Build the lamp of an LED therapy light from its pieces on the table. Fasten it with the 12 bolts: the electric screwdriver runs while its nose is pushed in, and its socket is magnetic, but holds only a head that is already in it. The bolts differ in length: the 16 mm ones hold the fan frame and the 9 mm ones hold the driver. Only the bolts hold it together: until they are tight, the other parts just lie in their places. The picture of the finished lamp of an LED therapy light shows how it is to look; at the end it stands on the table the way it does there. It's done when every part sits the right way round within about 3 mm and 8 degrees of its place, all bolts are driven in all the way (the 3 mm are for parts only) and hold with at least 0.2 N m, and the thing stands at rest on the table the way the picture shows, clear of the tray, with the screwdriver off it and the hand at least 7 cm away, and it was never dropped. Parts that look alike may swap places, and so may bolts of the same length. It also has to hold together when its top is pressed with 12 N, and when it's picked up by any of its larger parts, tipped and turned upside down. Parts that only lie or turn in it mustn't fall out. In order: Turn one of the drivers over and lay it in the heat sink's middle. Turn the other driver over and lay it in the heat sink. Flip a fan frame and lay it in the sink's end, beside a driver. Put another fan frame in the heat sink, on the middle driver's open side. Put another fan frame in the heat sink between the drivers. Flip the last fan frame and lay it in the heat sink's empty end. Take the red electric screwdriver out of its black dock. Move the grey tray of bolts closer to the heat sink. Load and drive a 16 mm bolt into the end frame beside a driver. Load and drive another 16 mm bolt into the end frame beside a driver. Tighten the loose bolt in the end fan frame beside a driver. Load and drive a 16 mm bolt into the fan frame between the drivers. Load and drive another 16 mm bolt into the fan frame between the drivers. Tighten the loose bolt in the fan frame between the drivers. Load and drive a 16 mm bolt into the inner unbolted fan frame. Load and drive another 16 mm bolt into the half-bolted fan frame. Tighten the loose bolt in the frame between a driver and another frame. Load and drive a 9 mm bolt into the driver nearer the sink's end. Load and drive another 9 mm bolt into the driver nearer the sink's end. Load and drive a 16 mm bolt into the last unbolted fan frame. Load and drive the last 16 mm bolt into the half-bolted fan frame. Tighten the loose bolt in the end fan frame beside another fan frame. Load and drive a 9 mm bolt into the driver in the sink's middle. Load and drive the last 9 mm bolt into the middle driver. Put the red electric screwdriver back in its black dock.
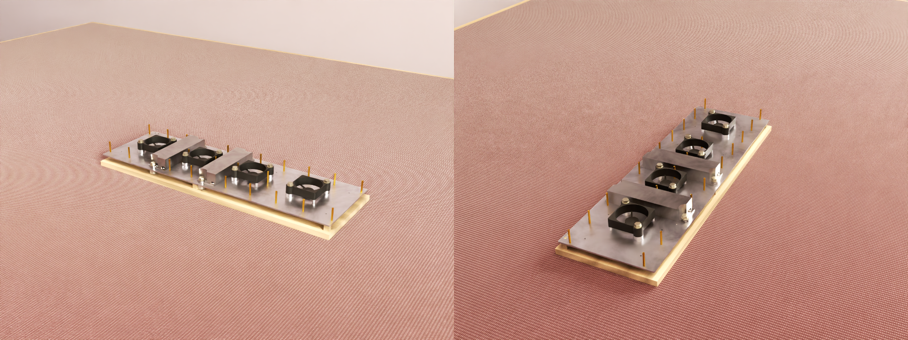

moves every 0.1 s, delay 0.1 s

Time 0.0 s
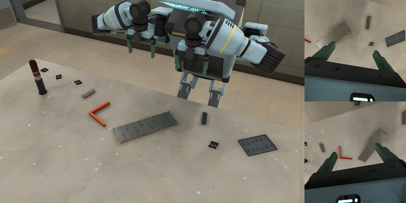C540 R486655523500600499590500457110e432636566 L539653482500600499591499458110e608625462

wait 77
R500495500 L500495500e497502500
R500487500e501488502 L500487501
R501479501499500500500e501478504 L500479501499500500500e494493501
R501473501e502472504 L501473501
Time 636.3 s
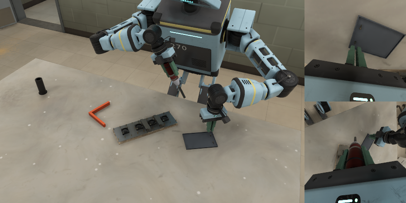C540 R524672504546586479570450449036e433651547 L567724462500600501402500479006e642667479

L500502501
hold
hold
hold
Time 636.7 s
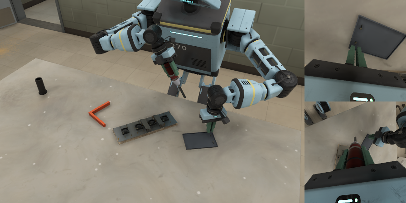C540 R524672504546586478570450449036e433651547 L567725462500600501402500480006e642667479

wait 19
L500501500500501500500
L500503499500503500500
L501505500500505500500
L501505500500504500500
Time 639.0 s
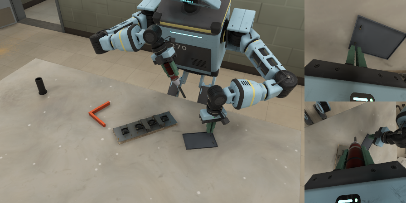C540 R524672504546586478570450449036e433651547 L567726462500600501401500484006e642667479

L500505500500503500500
L500504500500502500500
L500504501
L501505501
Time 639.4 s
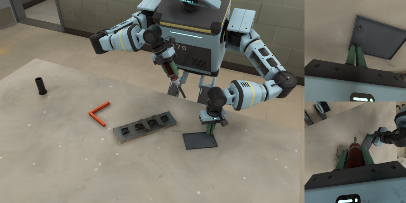C540 R524672504546586478570450449036e433651547 L567728462500600501401500487006e642668479

L501506501
L500506500
L500504500
hold
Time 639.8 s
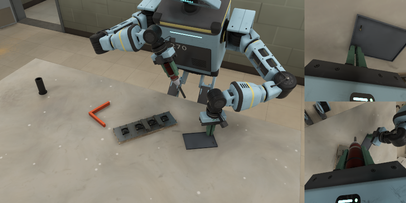C540 R524672504546586478570450449036e433651547 L567730462500600501401500487006e642669479

hold
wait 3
L500501500500500500494
hold
hold
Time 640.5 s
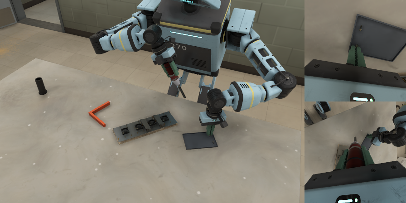C540 R524672504546586478570450449036e433651547 L567730462500600501401500487001e642669479

hold
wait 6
L500498500
L500490500e500493497
L499480500500501500500
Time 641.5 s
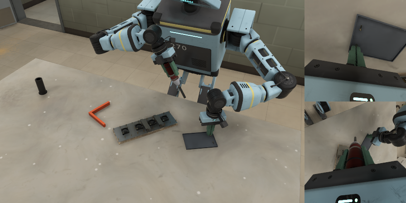C540 R524672504546586478570450449036e433651547 L567729462500600501401500487002e642668479

L499471502500504501500
L497470506501510503500
L493480512502522508500
L490491517503532512500
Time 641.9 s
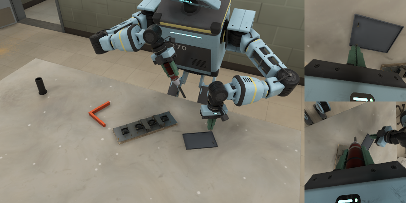C540 R524672504546586478570450449036e433651547 L566718464497600502400497498002e644663478

L489496519502535514500
L489497519500535515500
L489497519498535516500e514498508
L489496519496535517500
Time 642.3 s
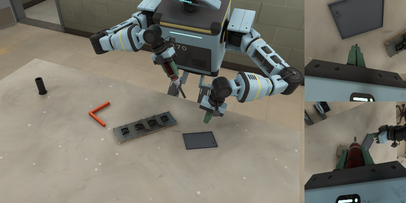C540 R524672504546586478570450449036e433651547 L561716472479597510415477548002e650663481

L489496519494534518500
L489497520493534518500
L489496520492533519500
L489496520490532520500
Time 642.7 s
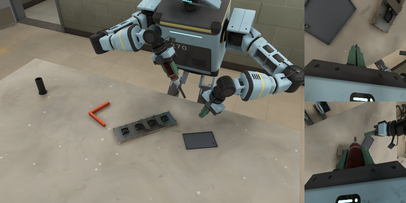C540 R524672504546586478570450449036e433651547 L556714481461590517459466584002e655664485

L488495519488531520500
L488495518487530520500
L488495518486529521500
L488493518486526521500e506502505
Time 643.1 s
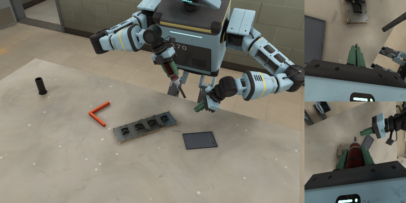C540 R524672504546586478570450449036e433650547 L551712489444580524511478597002e659666489

L484489517487521518500
L483487515490514513500
L486490510495507506500
L491494505
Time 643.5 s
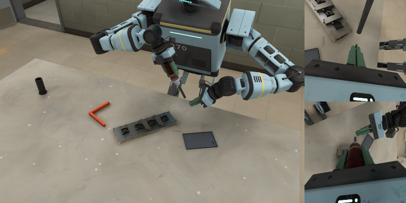C540 R524672504545586478570450449036e433651547 L545708496434570528539500592002e657668488

L495496502
hold
L499499501
hold
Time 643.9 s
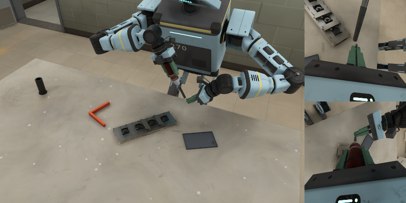C540 R524672504546586478570450449036e433651547 L543706497434570529540500592002e656668487

hold
L500500500
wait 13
L499500499
L498499498
L497498497
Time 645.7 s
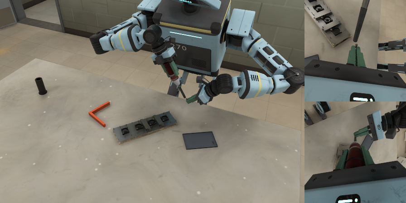C540 R524672504546586478570450449036e433651547 L542706497434570529540500592002e655668487

L497497497
L498496498
L498496499
L498496501
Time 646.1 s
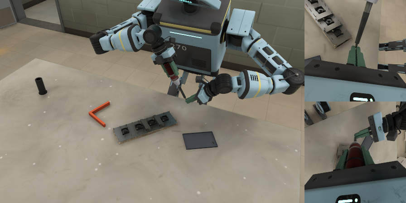C540 R524672504546586478570450449036e433651547 L541705496434570529540500592002e654668486

L498496501
L498496502
L498496502
L497495502500501501500
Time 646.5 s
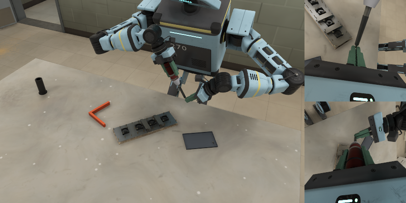C540 R524672504546586479570450449036e433650547 L541704496435570528540500592002e654668485

L496495501
L496494501
L497493502
hold
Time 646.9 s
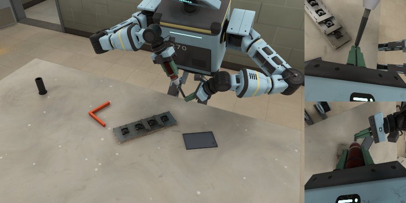C540 R524671504545586479570450449036e433650547 L540702496435570529540500591002e653668485

L498495501
L498496501
hold
L499498501
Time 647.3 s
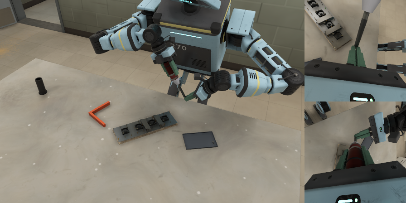C540 R524671504546586479570450449036e433650547 L540702496435570529541500591001e652668485

L500500500
L501502500
L502503499
L502503499
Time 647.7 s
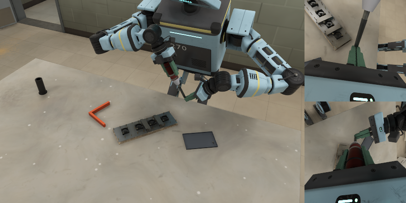C540 R524672504546586478570450449036e433651547 L540703496434570529541500591001e653668485

hold
hold
hold
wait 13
L500501500500500500514
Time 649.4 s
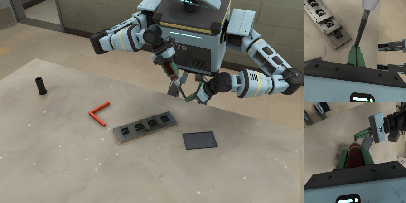C540 R524672503546586478570450449036e433651547 L540703496434569529541500591001e654668486

L500501500500500500510
hold
hold
R499498500 L501500499500499500500
R494497497501499502500 L504498495
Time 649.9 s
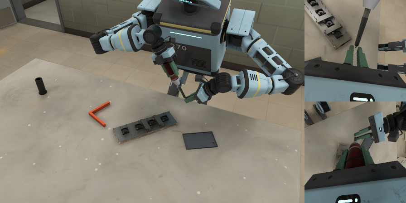C540 R524672504546586478570450449036e433651547 L540704496434569529540500591011e654668486

R488497491501499504500 L501499491500497500500
R481502480502498508500 L485506486500494500500
R475507470503496511500e508487491 L468513483500491500500
R472508463504495513500 L458516481500489500500
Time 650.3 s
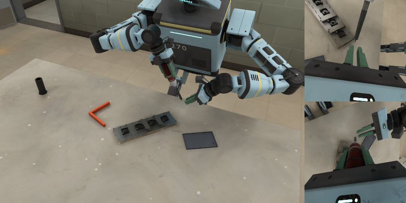C540 R518673498538591482576458450036e435647545 L537705491432570525534500594011e649671484

R471509461504496514500 L457517481500488500500
R471509462504495514500 L458517481500488501500
R472508462504495514500 L461516481499488501500e466515494
R472508463504495514500 L466514483499490502500
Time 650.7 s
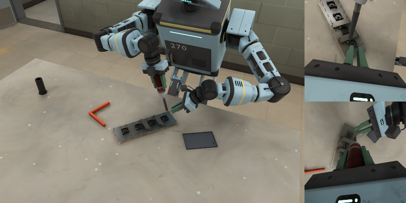C540 R505677481520598491586479454036e443642538 L518713483429569513518500598011e633679480

R473508465504495513500 L472511485500492502500
R477508470504496511500 L481508490500494501500
R482508477503497509500 L488504494500496501500
R490509488 L494502498
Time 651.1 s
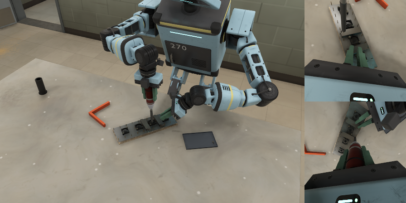C540 R494681467502600499591497458036e453639531 L508717478427568505507500600011e625683480

R496509496500500502500
R499506499500500501500
hold
hold
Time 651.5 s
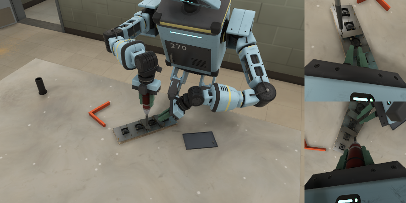C540 R492684465499600500591501459036e454640531 L506717477426567505506500600011e624683480

hold
L500500500
hold
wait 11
R500500500 L500502500500500500489
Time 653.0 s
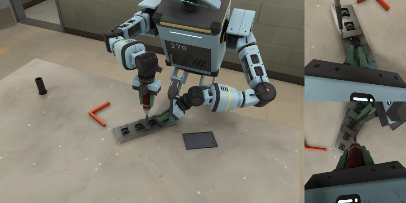C540 R492684465499600500591501459036e454640531 L507717477426567505506500600011e624683480

R501504500 L500506500
R502507500 L501509500
R501508499 L500509499
R500506499 L500508499
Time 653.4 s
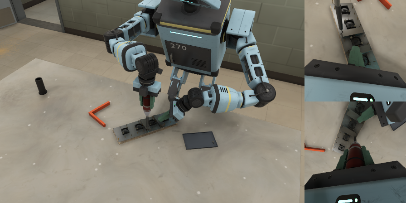C540 R493687465499600500591501459036e454641530 L507720477426568505507500600000e624684481

R500503500
R500501500
R500502500
R500502501
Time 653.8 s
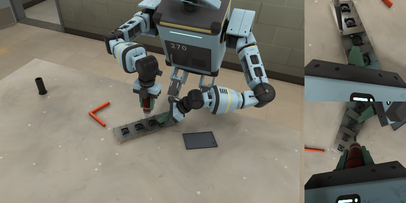C540 R493689464499600500591501459036e454642530 L507722477426567505507500600000e624685481

R500501501
R500500500
R500500500
hold
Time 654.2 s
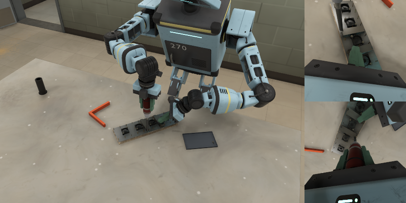C540 R493690464499600500591501459036e454642530 L507721477426567505506500600000e624685481

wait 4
L500502500
L500503500
L500504500
hold
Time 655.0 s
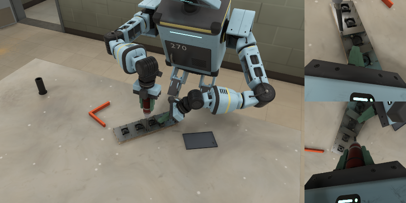C540 R493690465499600500591501459036e454642531 L506722477426567505506500600000e624685481

L501505500
hold
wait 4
Le498511507
hold
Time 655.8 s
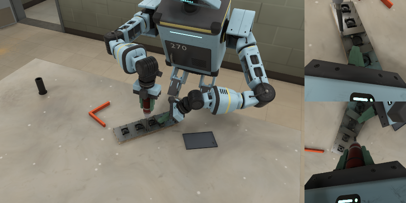C540 R493690465499600500591501459036e454642531 L506722477426567505507500600000e624687482

hold
hold
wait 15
R501501500
R501503500
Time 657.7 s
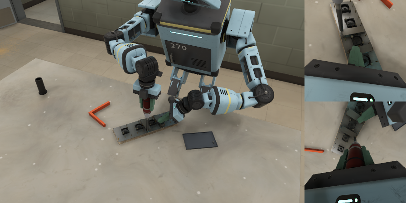C540 R493690465499600500591501459036e454643530 L506722477426567505507500600000e624688483

R500504499
R499504499
R499503499
R500503500
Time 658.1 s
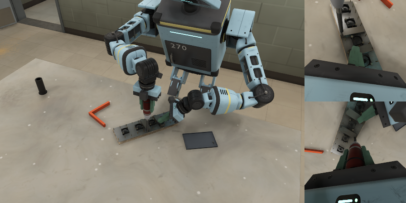C540 R493692464499600500591501459036e454644530 L506722477426567505507500600000e624688483

R500501500
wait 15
R500502499
R500503499
R500504500
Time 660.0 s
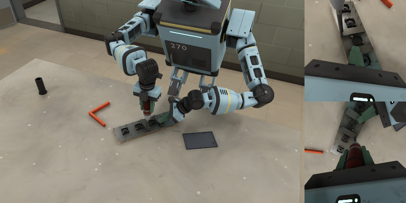C540 R493693464499600500591501459036e454644530 L506722477426567505506500600000e624688483

R500504500
R500505500
hold
hold
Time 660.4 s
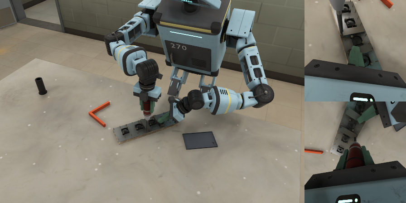C540 R493693465499600500591501459036e454644530 L506722477426567505506500600000e624688483

R500504499
R500505499
hold
hold
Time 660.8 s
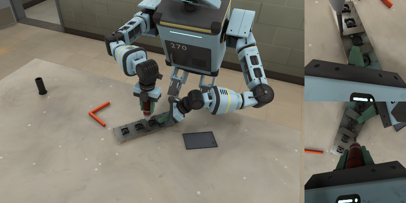C540 R493693464499600500591501459036e454644530 L506722477426567505506500600000e624688483

R500505500
hold
hold
R500505499
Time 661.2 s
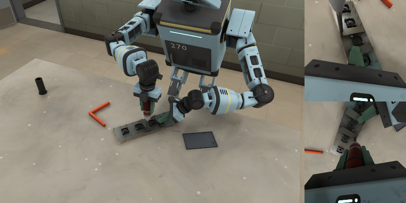C540 R493693465499600500591501459036e454644530 L506722477426567505506500600000e624688483

hold
hold
R500506500
hold
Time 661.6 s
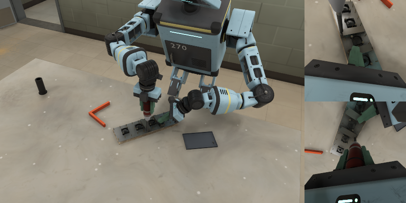C540 R493694464499600500591501459036e454644530 L506722477426567505506500600000e624688483

hold
hold
hold
hold
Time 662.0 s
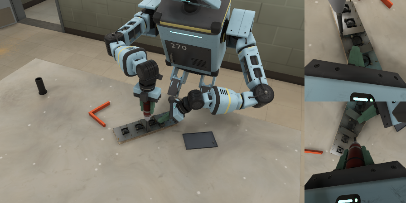C540 R493694465499600500591501459036e454644530 L506722477426567505506500600000e624688483

hold
hold
hold
hold
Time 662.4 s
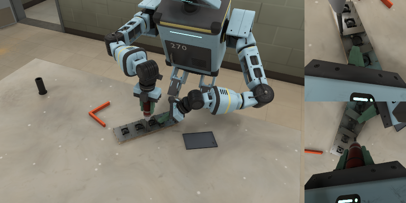C540 R493694465499600500591501459036e454645530 L506722477426567505507500600000e624688483

hold
R500506499
hold
hold
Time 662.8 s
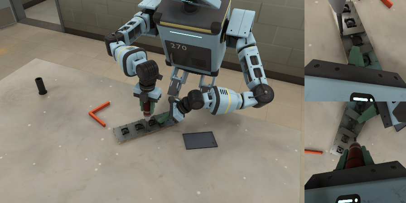C540 R493694464499600500591501459036e454645530 L506722477426567505506500600000e624688483

hold
hold
hold
hold
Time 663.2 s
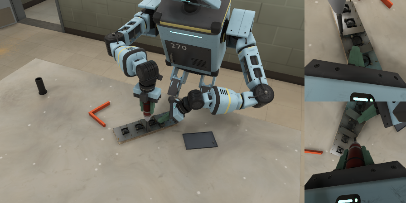C540 R493694464499600500591501459036e454645530 L506722477426567505506500600000e624688483

R500506500
hold
hold
hold
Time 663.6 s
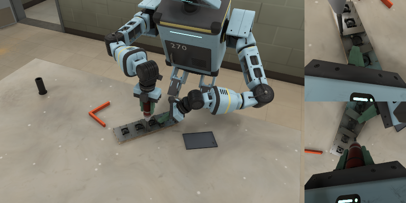C540 R493694465499600500592501460036e454645530 L506722477426567505506500600000e624688483

hold
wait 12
R500505499
R500503500
R500501500
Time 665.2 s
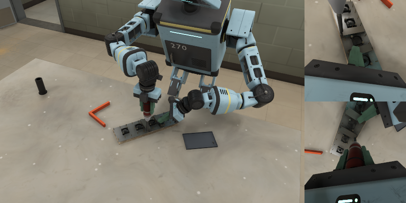C540 R493694465499600500591501459036e454645530 L506722477426567505507500600000e624688483

R500500500
R500499499
R500497500
R500496500
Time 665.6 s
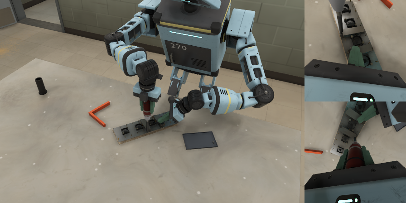C540 R493693465499600500591501459036e454644531 L506722477426567505507500600000e624688483

R500493500
R500490500
R500491500
R500493500
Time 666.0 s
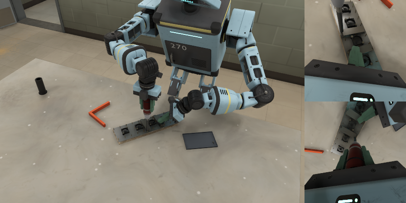C540 R493690465499600500591501459036e454643531 L506722477426567505506500600000e624688483

R500495499
hold
hold
hold
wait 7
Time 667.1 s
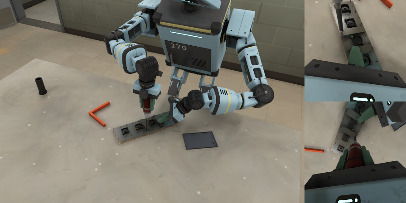C540 R493689464499600500591501459036e454642530 L506722477426567505506500600000e624688483

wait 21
R500496500 L502498500
R499490500 L504488499499500498514
R501482502 L511483495495504496508
R505475506499501498500 L523488489489510492500
R513477515497502495500 L533495485485516488500
